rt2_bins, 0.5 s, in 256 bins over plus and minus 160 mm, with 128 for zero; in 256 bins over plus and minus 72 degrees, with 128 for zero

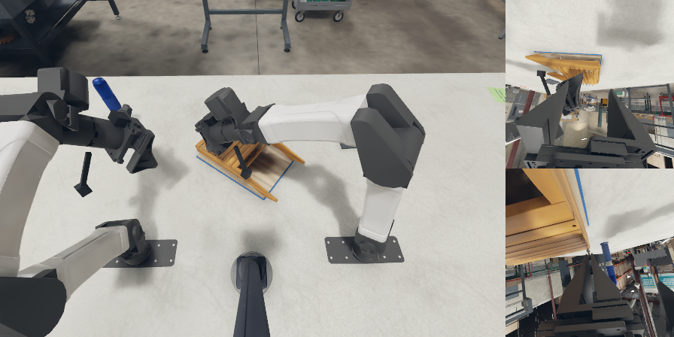R 339 119 851, 42 66 -62, -83 56 5, 6. L 247 256 940, 45 -48 -75, 75 66 3, 70. Camera -90 -1 1392, 55 -1 -84, -2 -100 0

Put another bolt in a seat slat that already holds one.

0 127 125 125 126 128 129 255 128 128 128 128 128 128 17
